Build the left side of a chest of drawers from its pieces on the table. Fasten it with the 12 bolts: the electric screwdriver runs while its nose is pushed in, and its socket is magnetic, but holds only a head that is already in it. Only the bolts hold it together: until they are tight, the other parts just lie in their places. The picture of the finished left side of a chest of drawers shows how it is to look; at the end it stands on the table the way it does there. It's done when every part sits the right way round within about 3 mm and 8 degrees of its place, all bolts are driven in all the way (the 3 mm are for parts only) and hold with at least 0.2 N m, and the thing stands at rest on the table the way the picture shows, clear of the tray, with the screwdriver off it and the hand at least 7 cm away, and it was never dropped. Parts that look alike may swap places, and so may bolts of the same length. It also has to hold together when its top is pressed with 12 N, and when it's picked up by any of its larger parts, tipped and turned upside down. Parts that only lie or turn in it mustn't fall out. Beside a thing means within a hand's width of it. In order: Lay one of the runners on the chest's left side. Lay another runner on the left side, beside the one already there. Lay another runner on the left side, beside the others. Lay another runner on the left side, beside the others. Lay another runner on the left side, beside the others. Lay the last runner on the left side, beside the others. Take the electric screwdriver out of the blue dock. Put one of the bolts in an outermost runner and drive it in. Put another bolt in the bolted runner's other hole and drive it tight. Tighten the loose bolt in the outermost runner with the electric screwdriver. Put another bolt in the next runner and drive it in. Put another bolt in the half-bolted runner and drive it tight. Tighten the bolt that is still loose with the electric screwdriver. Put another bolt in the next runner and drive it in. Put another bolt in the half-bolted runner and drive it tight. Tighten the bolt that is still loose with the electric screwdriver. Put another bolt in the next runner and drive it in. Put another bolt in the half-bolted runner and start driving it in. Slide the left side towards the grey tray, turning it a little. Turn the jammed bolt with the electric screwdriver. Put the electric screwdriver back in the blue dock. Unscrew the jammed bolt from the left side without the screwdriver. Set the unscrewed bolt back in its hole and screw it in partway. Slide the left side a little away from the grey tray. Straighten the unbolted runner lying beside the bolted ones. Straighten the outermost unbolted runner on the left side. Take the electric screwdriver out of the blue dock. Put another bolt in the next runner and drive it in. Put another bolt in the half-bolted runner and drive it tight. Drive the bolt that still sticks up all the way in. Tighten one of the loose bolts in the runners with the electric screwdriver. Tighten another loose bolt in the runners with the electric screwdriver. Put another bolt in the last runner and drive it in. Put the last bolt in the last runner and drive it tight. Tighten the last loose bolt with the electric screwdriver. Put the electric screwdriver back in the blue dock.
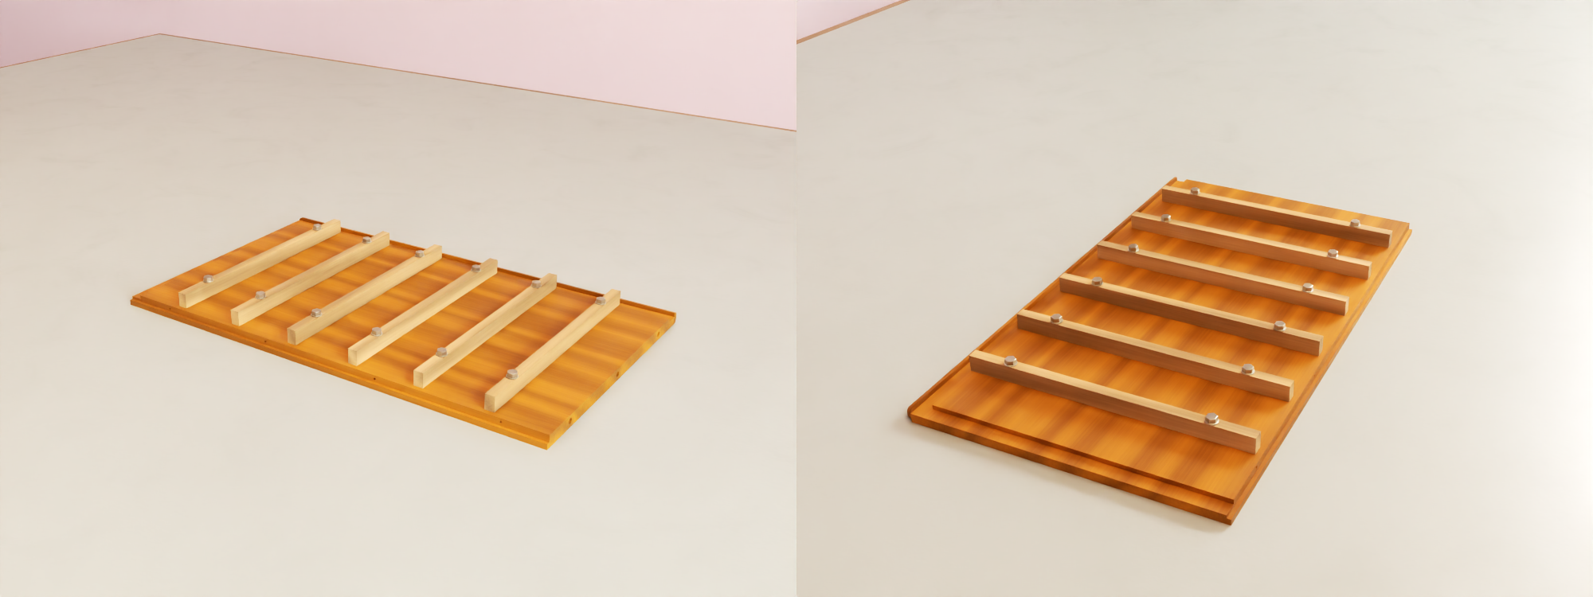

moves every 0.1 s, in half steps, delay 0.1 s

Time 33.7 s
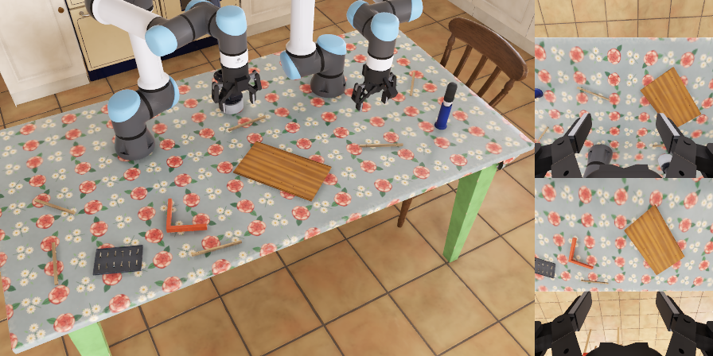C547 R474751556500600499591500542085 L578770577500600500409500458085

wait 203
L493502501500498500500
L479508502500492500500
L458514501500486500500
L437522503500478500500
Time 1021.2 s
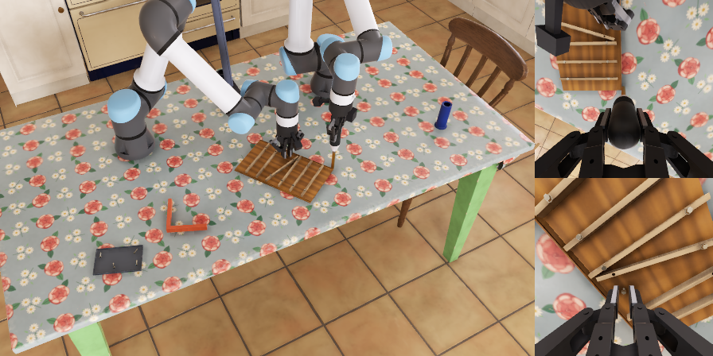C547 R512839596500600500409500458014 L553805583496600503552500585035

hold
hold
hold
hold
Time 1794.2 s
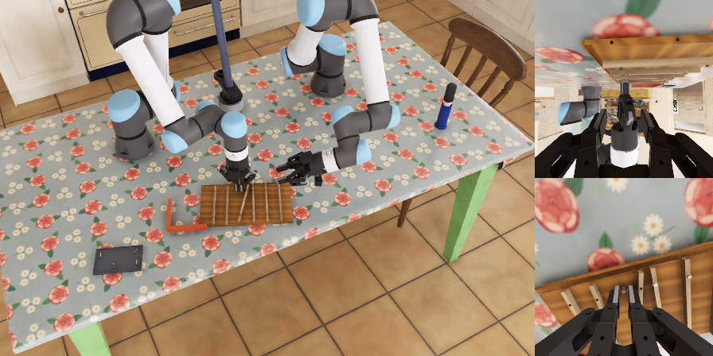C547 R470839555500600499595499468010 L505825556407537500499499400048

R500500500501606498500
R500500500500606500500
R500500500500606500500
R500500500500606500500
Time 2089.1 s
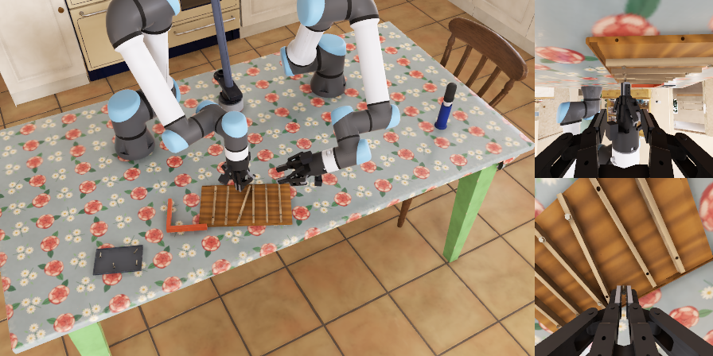C547 R470838555500600500410500545005 L505825556407537500499499400048

R500502500500402500500
R500500500500426500500
R500498500500466500500
hold
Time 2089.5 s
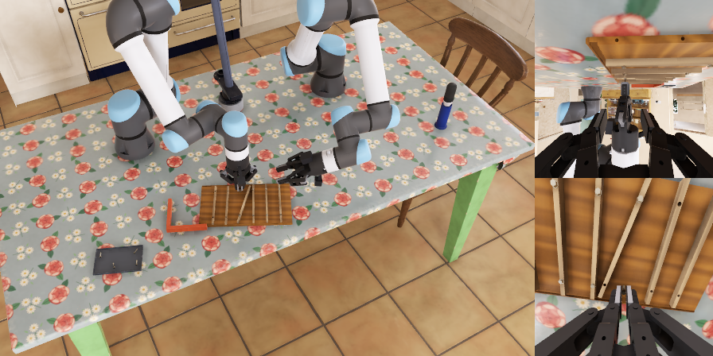C547 R470838555500600499402500478005 L505825556407537500499499400048

hold
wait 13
R502502501
R502504501
hold
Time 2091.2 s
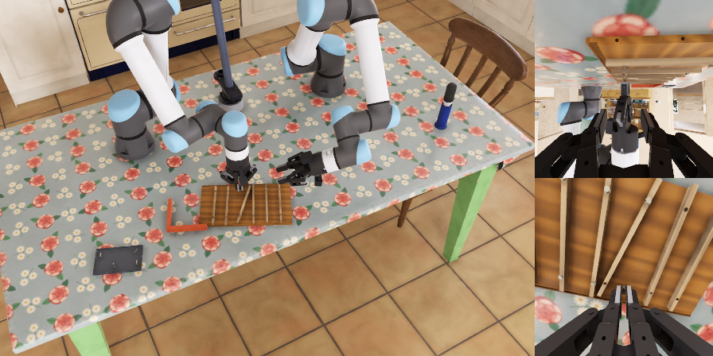C547 R471838555500600499403500475005 L505825556407537500499499400048

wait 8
R500502500
hold
R500502500501500498514
R500502500500500500506
hold
hold
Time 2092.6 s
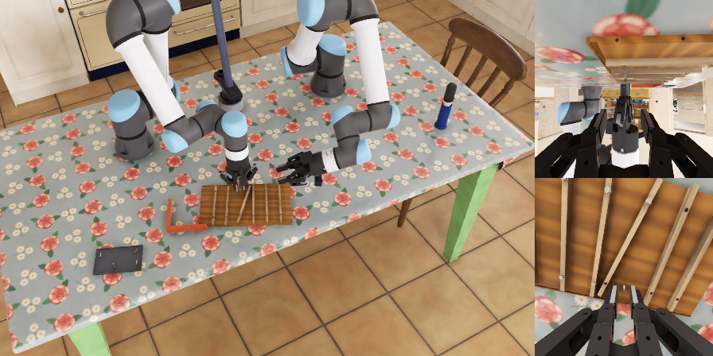C547 R471838555500600500403500475020 L505825556407537500499499400048

hold
hold
hold
hold
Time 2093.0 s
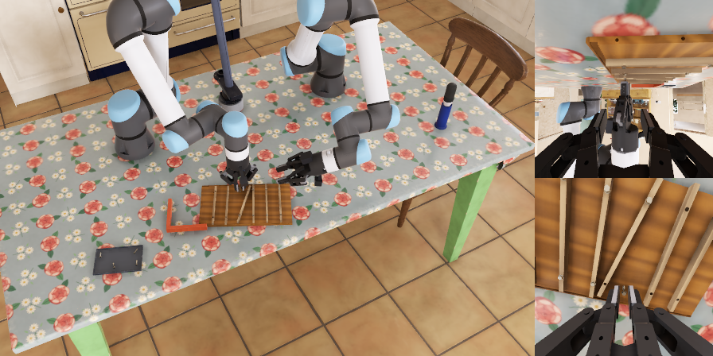C547 R471839555500600499403500475012 L505825556407537500499499400048

hold
hold
R500500500500504500500
R500500500500536500500
R500500500500578500500
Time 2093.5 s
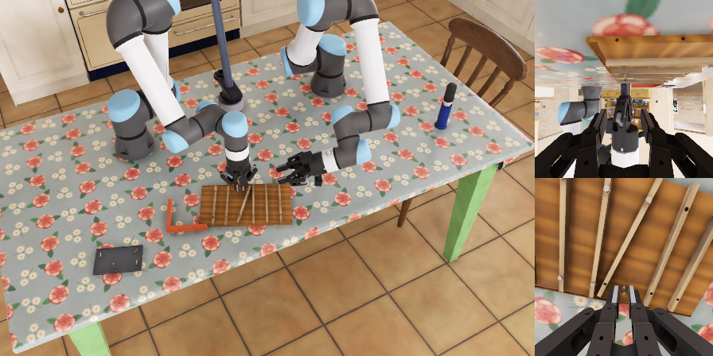C547 R471838555500600499403500476012 L505825556407537500499499400048

R500500500500602500500
R498500499500608500500
R498500499500608500500
R500500500500608500500
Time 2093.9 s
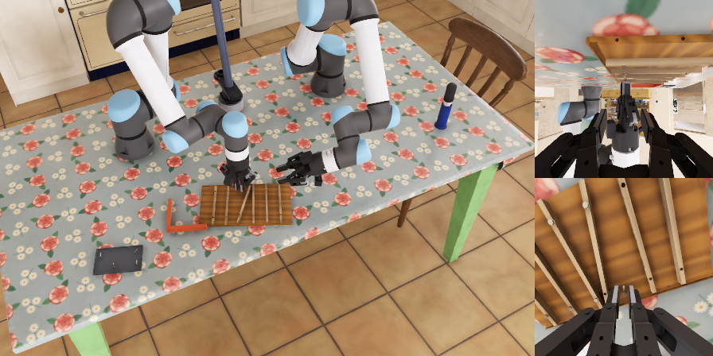C547 R470838555500600500410500544012 L505825556407537500499499400048

R500500500500606500500
R500500500500606500500
R500500500500608500500
R502500501500608500500
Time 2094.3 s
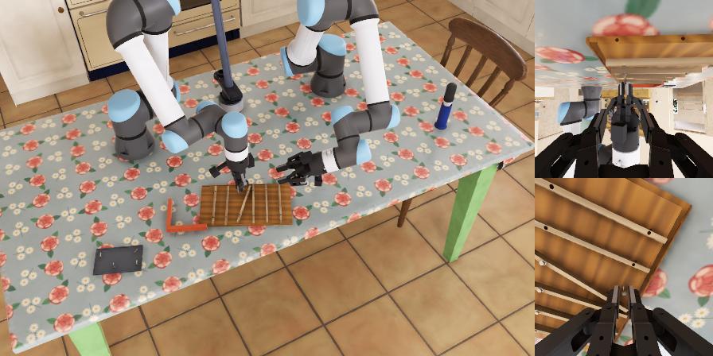C547 R470839555500600500470500596012 L505825556407537500499499400048

R500500500500608500500
R500500500500606500500
R500500500500606500500
R500500500500606500500
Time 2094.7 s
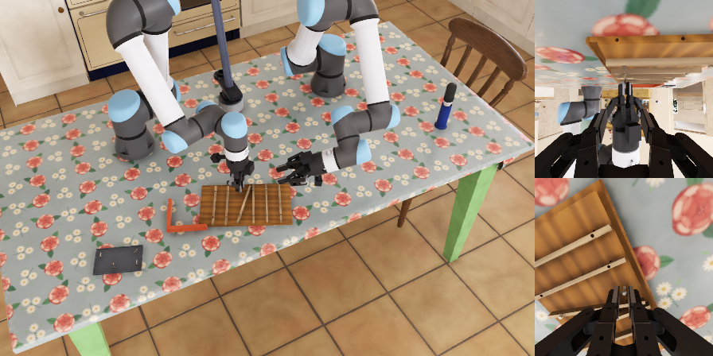C547 R471839555501600500550500587012 L505825556407537500499499400048

R500500500500608500500
R500500500500606500500
R500500500500608500500
R500500500500606500500
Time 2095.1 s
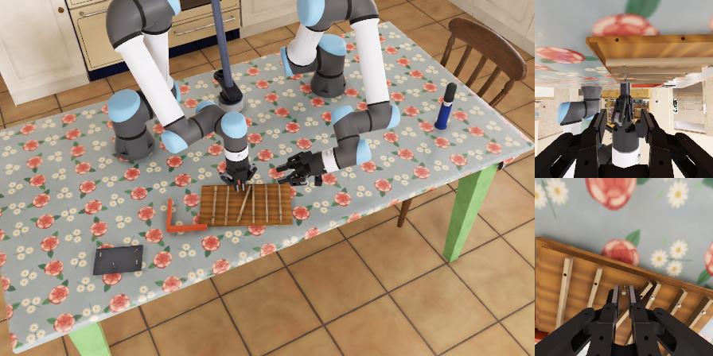C547 R471839555501600500597500523012 L505825556407537500499499400048

R500500500500606500500
R500500500500608500500
R500500500500608500500
R500500500500608500500
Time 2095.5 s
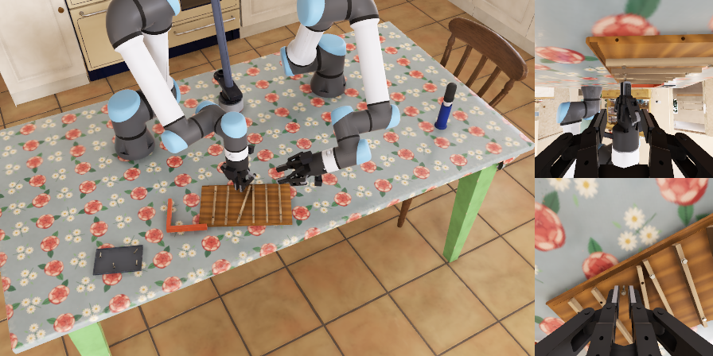C547 R471839555500600499583499445012 L505825556407537500499499400048

R500500500500606500500
R500500500500608500500
R500500500500606500500
R500500500500604500500
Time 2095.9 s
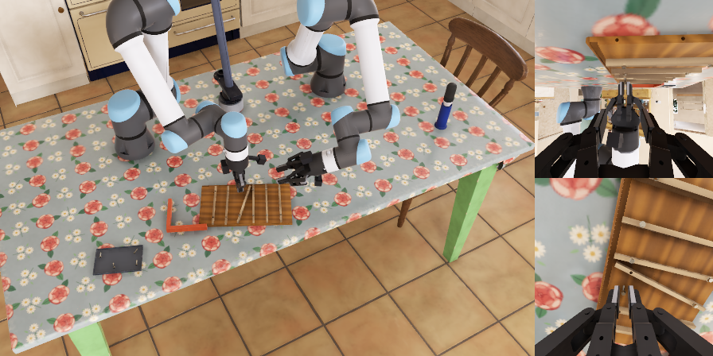C547 R470839555500600500516500401012 L505825556407537500499499400048

R500500500500570500500
R500500500500528500500
hold
hold
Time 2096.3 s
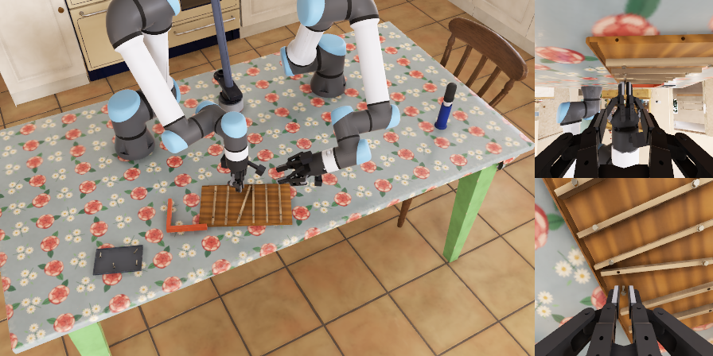C547 R470839555500600500465500406012 L505825556407537500499499400048

hold
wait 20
R500500500500500500488
hold
hold
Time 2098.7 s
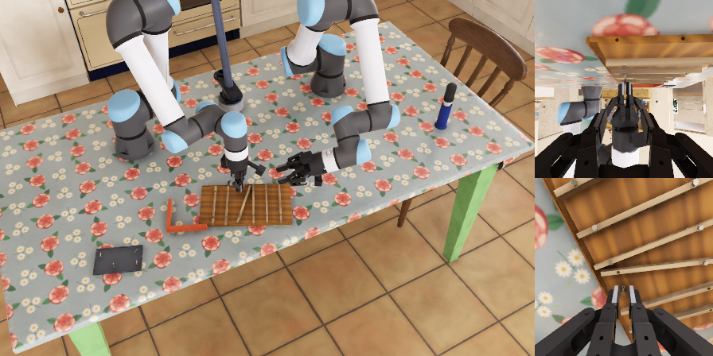C547 R470839555500600500465500406010 L505825556407537500499499400048

hold
hold
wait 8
R500500500500484500500
R500500500500446500500
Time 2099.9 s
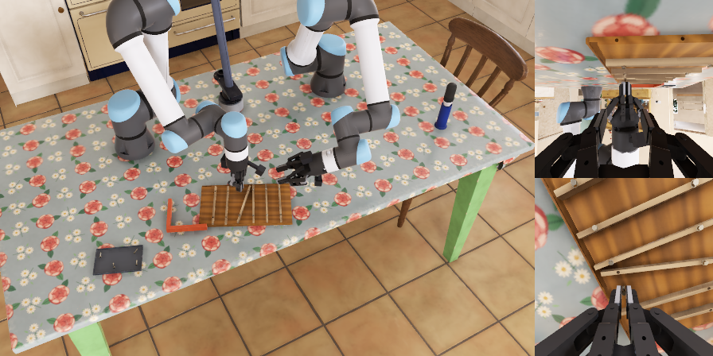C547 R470839555500600500466500406006 L505825556407537500499499400048

R500500500500414500500
R500500500500400500500
R500500500500400500500
R500500500500400500500
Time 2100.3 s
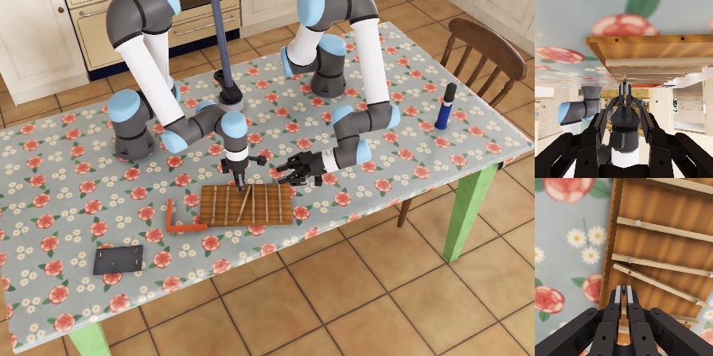C547 R470839555500600499529499404006 L505825556407537500499499400048

R500500500500400500500
R500500500500402500500
R500500500500400500500
R500500500500400500500
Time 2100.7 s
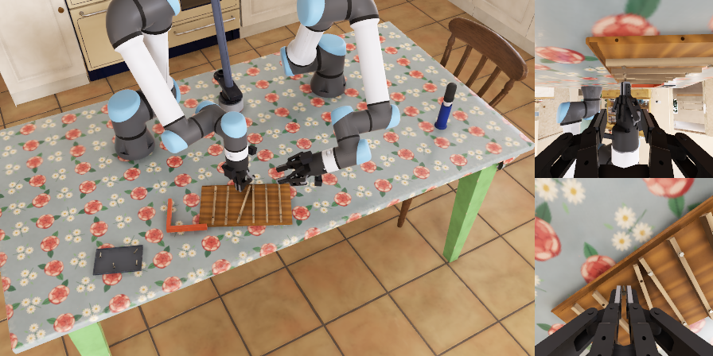C547 R471839555501600499587499451006 L505825556407537500499499400048

R500500500500400500500
R500500500500402500500
R500500500500400500500
R500500500500400500500
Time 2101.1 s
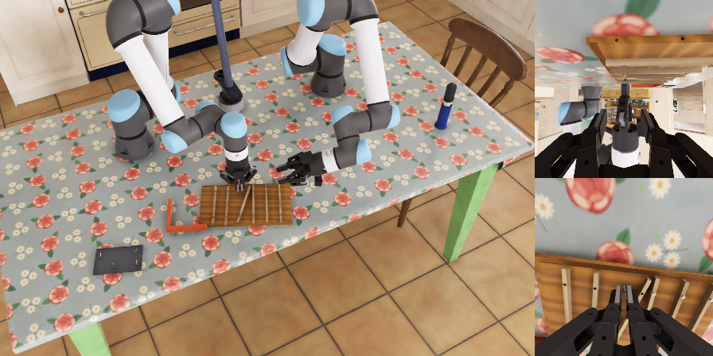C547 R471839555501600499597499524006 L505825556407537500499499400048

R500500500500400500500
R500500500500402500500
R500498500500402500500
R500498500500400500500
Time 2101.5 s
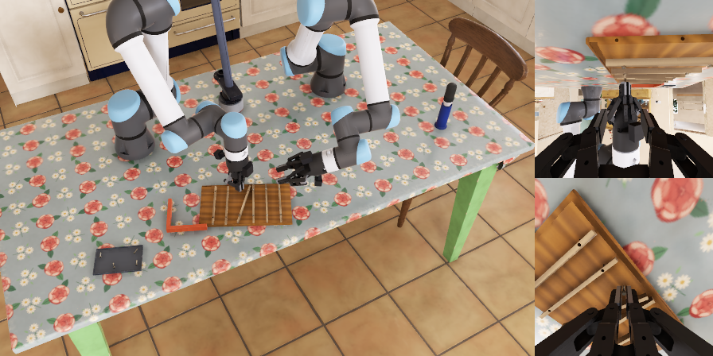C547 R471839555501600500553499585006 L505825556407537500499499400048

R500500500500400500500
R500500500498400499500
R500500500498400499500
R500500500500400500500
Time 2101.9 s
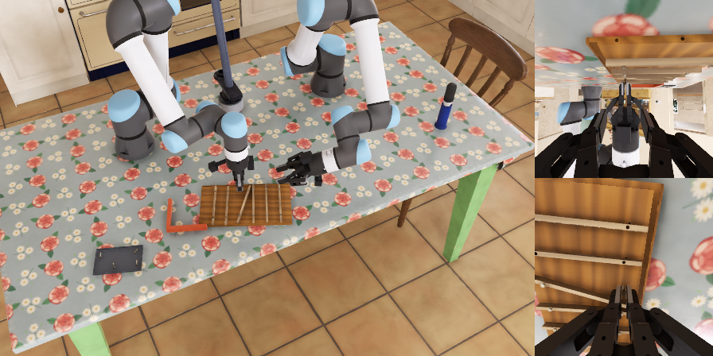C547 R471838555501600500480501598006 L505825556407537500499499400048

R500500500500402500500
R500500500500400500500
R500500500500402500500
R500500500500402500500
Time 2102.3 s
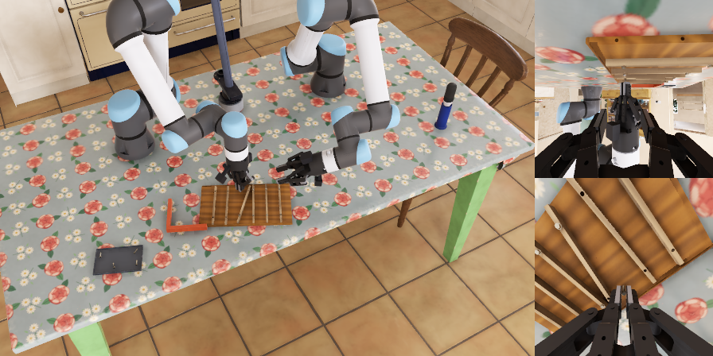C547 R471838555501600500418500557006 L505825556407537500499499400048

R500500500500400500500
R500500500500400500500
R500500500500416500500
R500498500500456500500
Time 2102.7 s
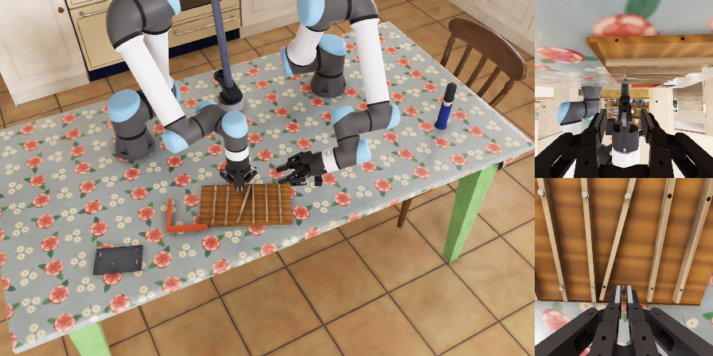C547 R470838555500600500401500487006 L505825556407537500499499400048

R500496500
hold
hold
hold
hold
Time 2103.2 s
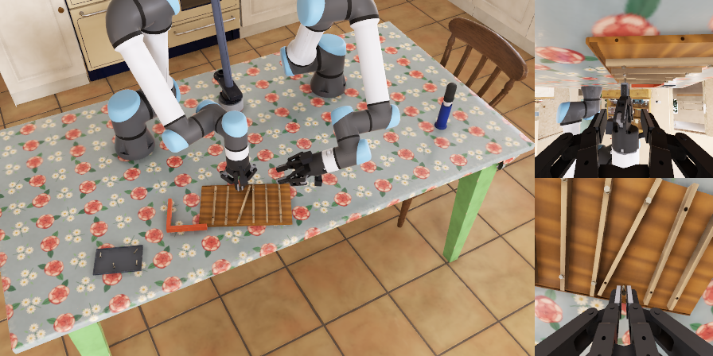C547 R470838555500600500403500475006 L505825556407537500499499400048

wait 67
R500498500
R500496500
R500496500
hold
hold
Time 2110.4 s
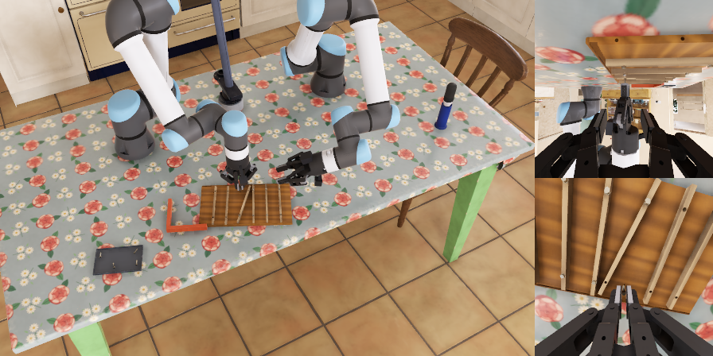C547 R470837555500600500403500475006 L505825556407537500499499400048

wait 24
R500496500
R500490500
R500488500
R498490499
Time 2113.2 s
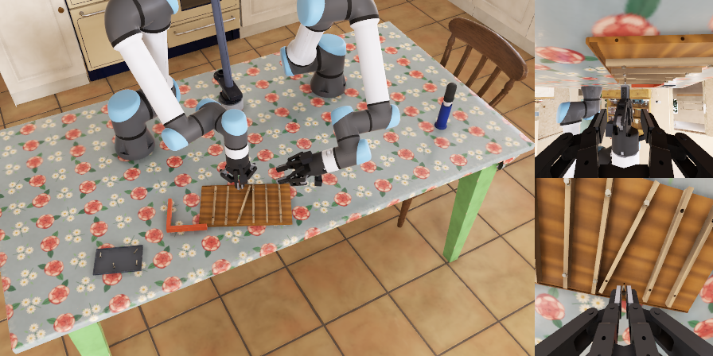C547 R470836555500600500403500475006 L505825556407537500499499400048

R498492499
hold
hold
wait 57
R505500498500502500500
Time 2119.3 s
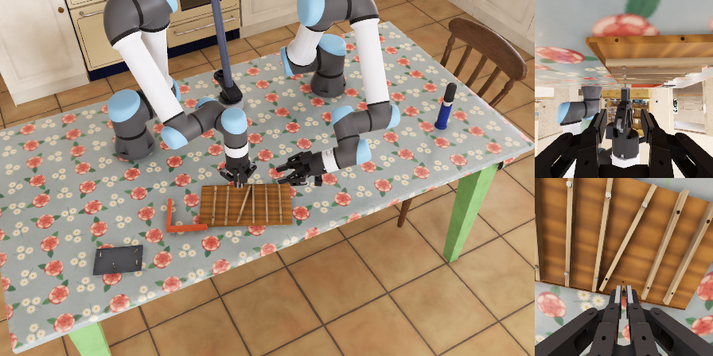C547 R470835555500600500403500475006 L505825556407537500499499400048

R515500491500510500500
R524500486500520500500
R529498484500526500500
R530498487498526499500
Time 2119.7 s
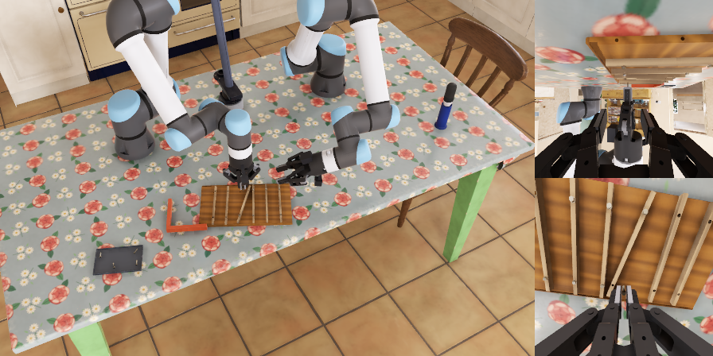C547 R474835553500600500401500486006 L505825556407537500499499400048

R527500488498520499500
R520504489501510498500
R510508493501504498500
R503512499
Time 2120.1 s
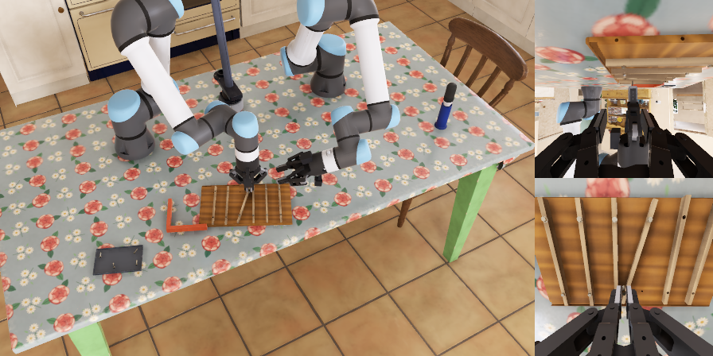C547 R479835550500600500400500498006 L505825556407537500499499400048

R500514500
R500510500
R496504500
R493502501
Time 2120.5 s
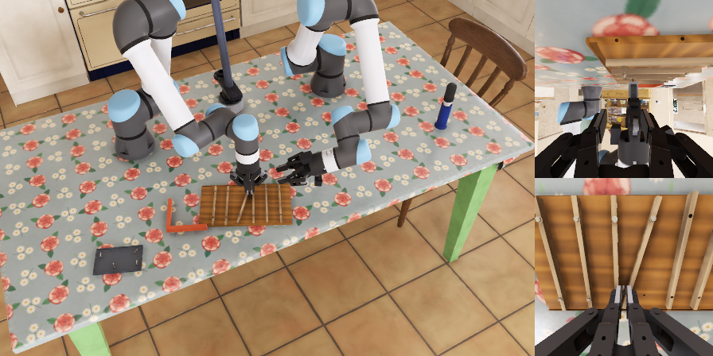C547 R479837550501600500400501498006 L505825556407537500499499400048

R491500500
R492500499
R492500499
R491500500
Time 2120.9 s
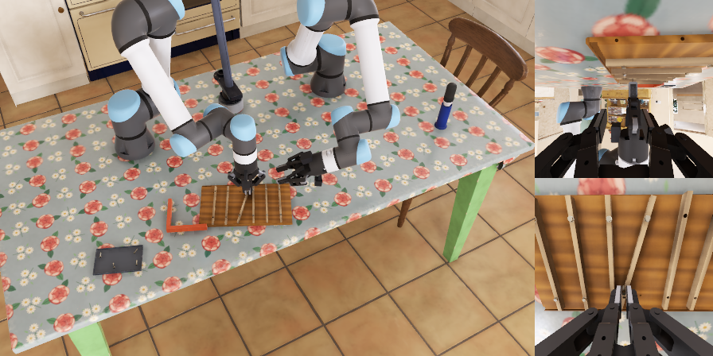C547 R477838550501600500400501498006 L505825556407537500499499400048

R493500501
R494500499
R492500499
R491500500
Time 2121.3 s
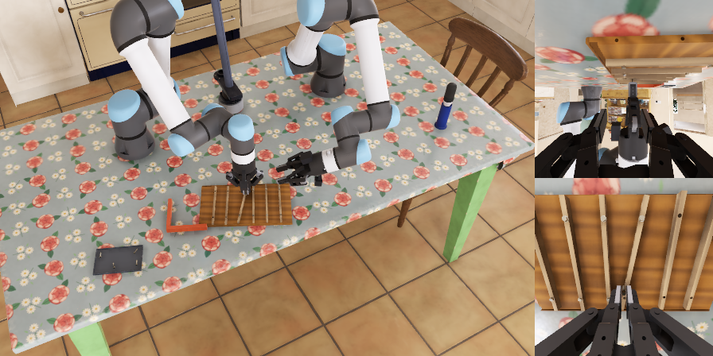C547 R476837550501600500400501498006 L505825556407537500499499400048

R491500500
R492500499
R492500499
R494500499
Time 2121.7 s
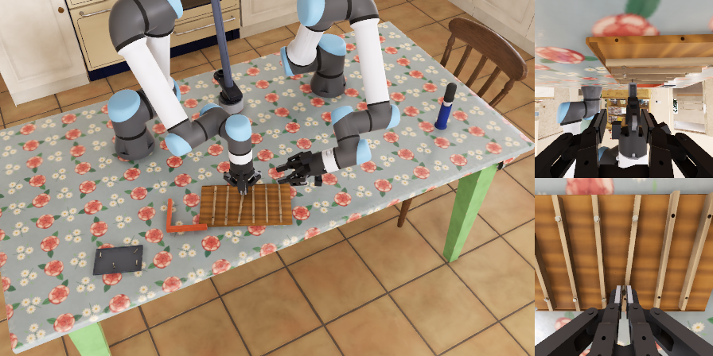C547 R474838550501600500400501498006 L505825556407537500499499400048

R496500500
hold
R496500500
hold
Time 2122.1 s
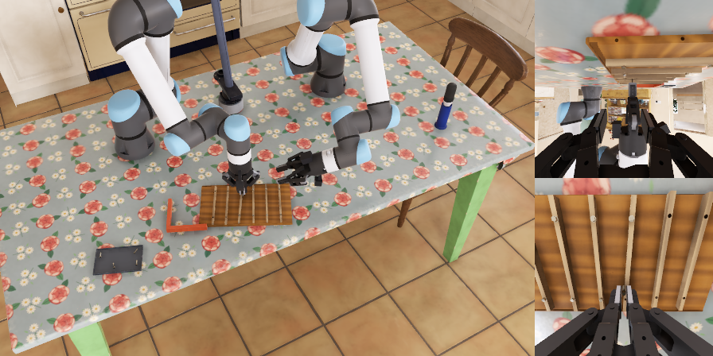C547 R473838550501600500400501498006 L505825556407537500499499400048

R496500498
R496500500
R496500500
hold
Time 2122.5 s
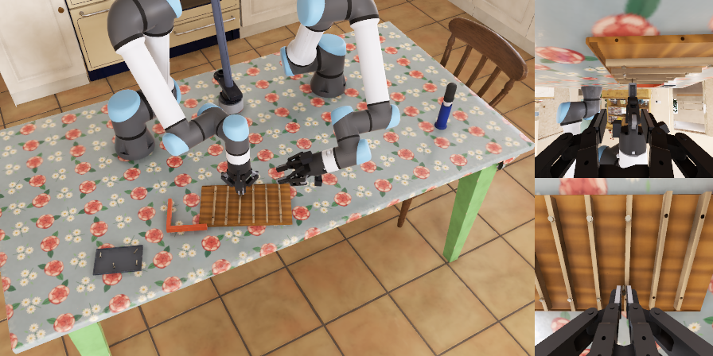C547 R472838550501600500400501498006 L505825556407537500499499400048

hold
R500498500
R500494500
R500492500
R502492501
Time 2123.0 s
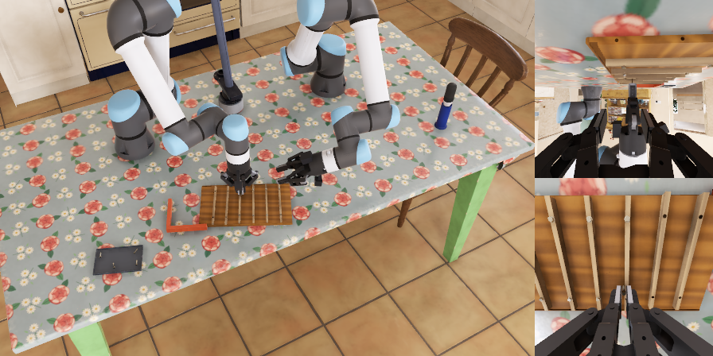C547 R472837550501600500400501498006 L505825556407537500499499400048

R502492501
R500492500
R499494502
R499496508
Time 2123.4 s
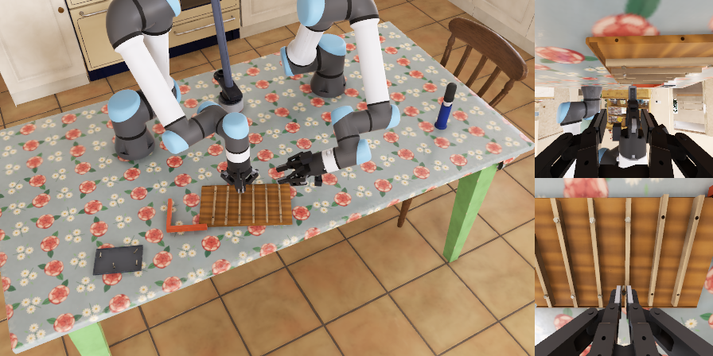C547 R472835550501600500400501498006 L505825556407537500499499400048

R496498514
R494500515
R494500515
R495500515
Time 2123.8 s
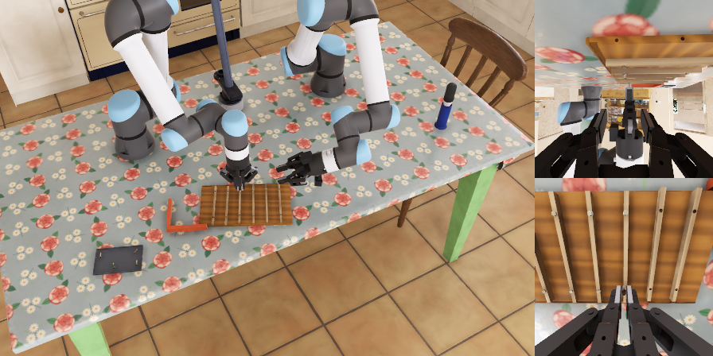C547 R471835552501600500400501498006 L505825556407537500499499400048

R496500514
hold
hold
hold
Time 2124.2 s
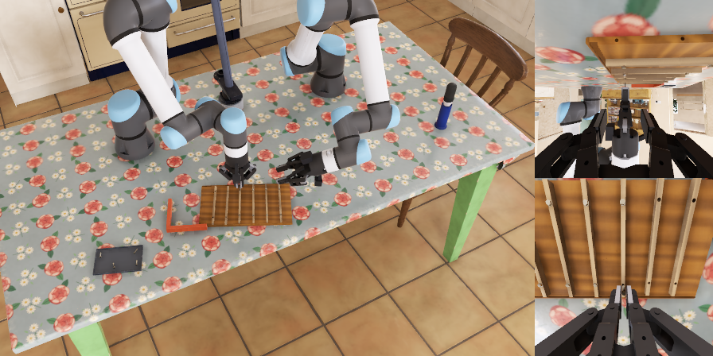C547 R470835555501600500400501498006 L505825556407537500499499400048

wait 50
R500502500
R500504500
R500504500
R500504500
